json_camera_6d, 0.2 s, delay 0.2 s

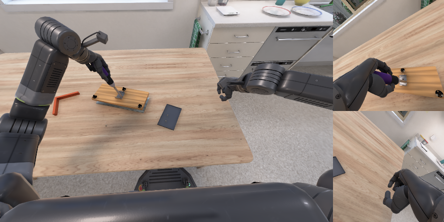R 259 -72 543, -1 54 84, -6 -84 54, 2, tips 18 34 107, 18 60 108, 7 43 74, -10 40 66, -21 39 60. L -282 -161 525, 12 63 77, 26 73 -63, 23, tips 16 -28 124, 24 -66 125, 7 -66 125, -10 -42 57, -22 -42 51. Base. Head -3 53. Camera 561, 0 -54 -84
{"right": {"position": [0.259, -0.072, 0.543], "rotation": [-0.998, 0.048, -0.041, -0.062, -0.841, 0.538], "gripper": 0.002, "thumb": [0.018, 0.034, 0.107], "index": [0.018, 0.060, 0.108], "middle": [0.007, 0.043, 0.074], "ring": [-0.010, 0.040, 0.066], "little": [-0.021, 0.039, 0.060]}, "left": {"position": [-0.282, -0.161, 0.525], "rotation": [0.958, -0.277, 0.077, 0.261, 0.729, -0.632], "gripper": 0.023, "thumb": [0.016, -0.028, 0.124], "index": [0.024, -0.066, 0.125], "middle": [0.007, -0.066, 0.125], "ring": [-0.010, -0.042, 0.057], "little": [-0.022, -0.042, 0.051]}, "base": [0.000, 0.000, 0.000], "head": [-0.059, 0.922]}

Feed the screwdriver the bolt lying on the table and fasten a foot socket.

{"right": {"position": [0.259, -0.072, 0.542], "rotation": [-0.998, 0.048, -0.040, -0.062, -0.841, 0.537], "gripper": 0.003, "thumb": [0.018, 0.034, 0.106], "index": [0.018, 0.061, 0.108], "middle": [0.007, 0.043, 0.073], "ring": [-0.010, 0.040, 0.066], "little": [-0.021, 0.039, 0.060]}, "left": {"position": [-0.307, -0.162, 0.533], "rotation": [0.932, -0.361, -0.046, 0.228, 0.678, -0.699], "gripper": 0.009, "thumb": [0.016, -0.047, 0.118], "index": [0.022, -0.055, 0.122], "middle": [0.005, -0.055, 0.121], "ring": [-0.010, -0.042, 0.056], "little": [-0.022, -0.042, 0.051]}, "base": [0.000, 0.000, 0.000], "head": [-0.059, 0.922]}
